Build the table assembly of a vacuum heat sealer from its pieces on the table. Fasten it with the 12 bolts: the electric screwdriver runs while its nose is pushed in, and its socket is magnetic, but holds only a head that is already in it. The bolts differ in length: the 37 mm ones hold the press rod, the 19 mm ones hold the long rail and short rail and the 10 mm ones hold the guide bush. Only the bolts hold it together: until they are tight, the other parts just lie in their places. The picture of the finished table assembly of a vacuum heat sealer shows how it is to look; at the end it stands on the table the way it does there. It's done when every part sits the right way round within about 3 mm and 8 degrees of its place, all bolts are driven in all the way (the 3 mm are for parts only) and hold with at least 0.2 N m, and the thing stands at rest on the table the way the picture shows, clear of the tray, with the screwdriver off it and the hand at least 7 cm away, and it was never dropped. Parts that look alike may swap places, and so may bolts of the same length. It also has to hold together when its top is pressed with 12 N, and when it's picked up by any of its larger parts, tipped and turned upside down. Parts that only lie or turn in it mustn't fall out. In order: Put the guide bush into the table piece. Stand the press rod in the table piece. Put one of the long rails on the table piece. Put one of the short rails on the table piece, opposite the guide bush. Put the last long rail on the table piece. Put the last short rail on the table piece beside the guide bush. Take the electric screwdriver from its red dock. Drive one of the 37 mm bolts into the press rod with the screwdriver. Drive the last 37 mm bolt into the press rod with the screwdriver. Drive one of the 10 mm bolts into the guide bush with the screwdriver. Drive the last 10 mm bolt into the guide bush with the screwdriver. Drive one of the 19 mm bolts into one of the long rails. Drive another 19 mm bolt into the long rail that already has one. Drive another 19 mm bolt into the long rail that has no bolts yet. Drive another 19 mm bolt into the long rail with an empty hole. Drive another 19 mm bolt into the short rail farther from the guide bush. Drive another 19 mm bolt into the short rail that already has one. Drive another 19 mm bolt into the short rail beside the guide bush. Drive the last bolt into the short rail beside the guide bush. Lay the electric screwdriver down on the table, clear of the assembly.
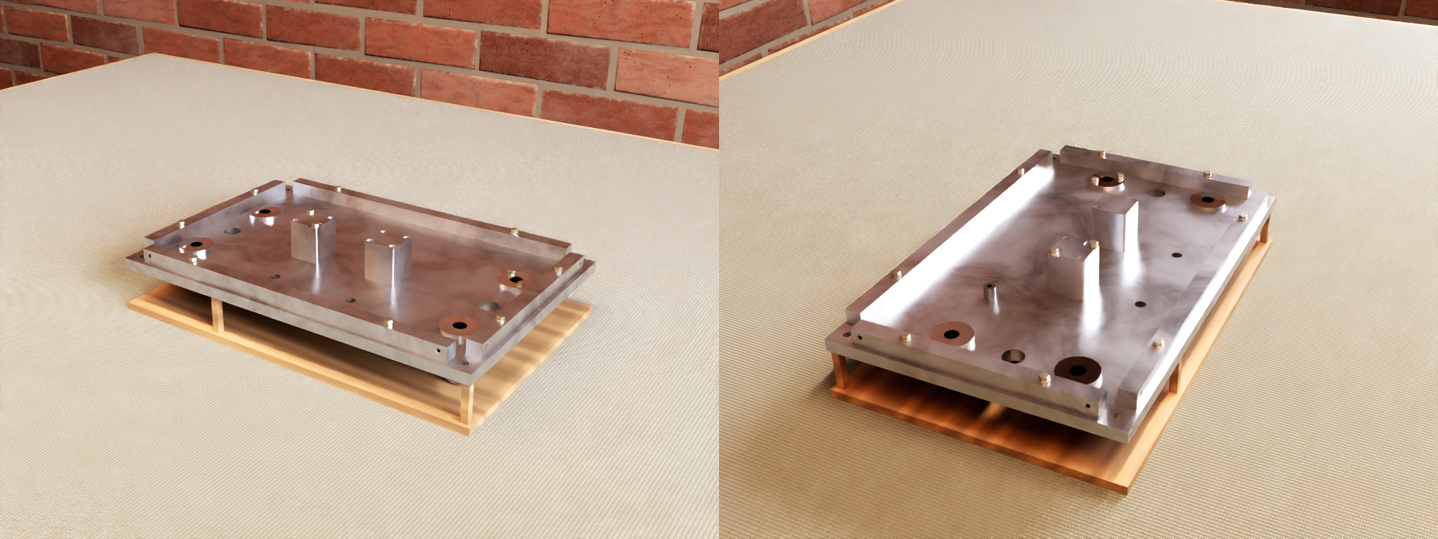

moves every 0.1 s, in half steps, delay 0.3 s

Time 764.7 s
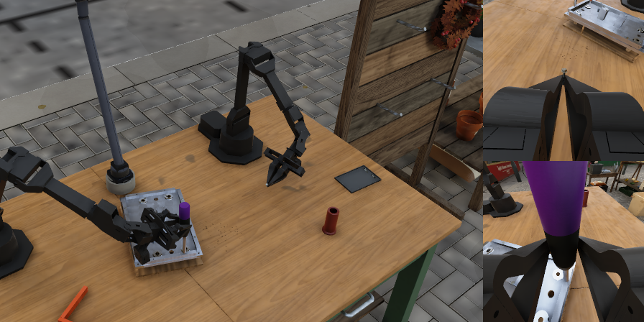C539 R480818572569544558567494426031 L541832631449556435420496559002

R496518499 L391466420471538523500
L389464420473536524500
L387464421472534526500
L390466426475530524500
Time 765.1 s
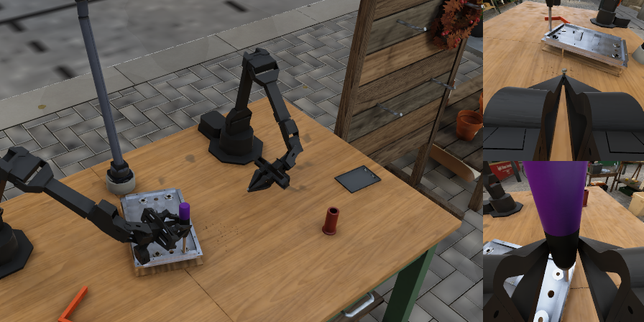C539 R480819572569544558567494426031 L525830621430541441435497576002

R496518499 L398466433477526523500
L410466442480520521500
L426470451483516518500
L444474462486512515500
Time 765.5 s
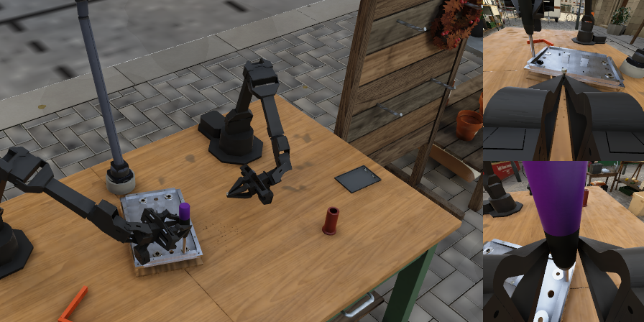C539 R480819572569544558567494426031 L507827610416524451450499586002

L462478471
R496518499 L479480480490504506500
R494518498 L490482485
hold
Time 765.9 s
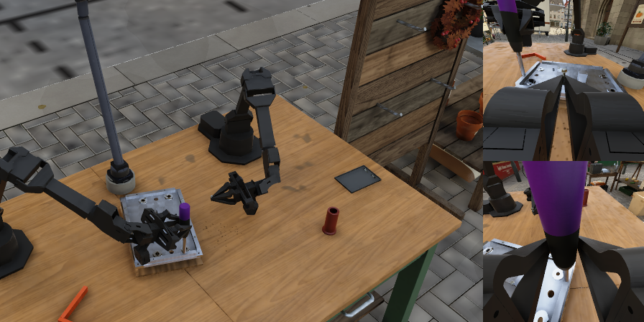C539 R480819572569544558567494426031 L496824603410514458458500591002

R494518500
hold
hold
hold
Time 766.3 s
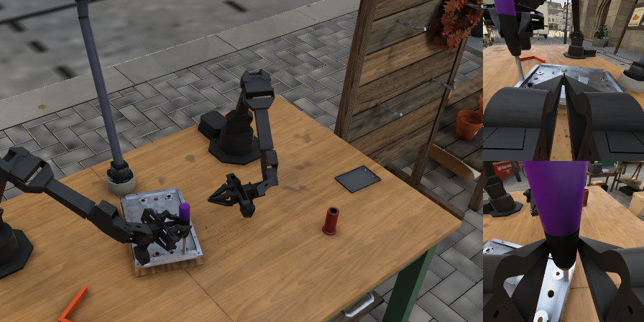C539 R480819572569544558567494426031 L494824602410512459458500591002

hold
R496518499
hold
hold
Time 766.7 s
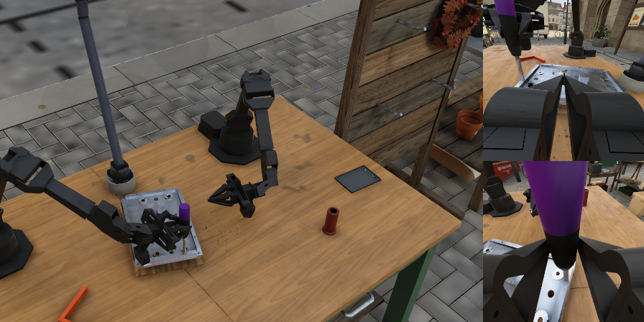C539 R480819572569544558567494426031 L494824602410512459458500591002

hold
hold
hold
hold
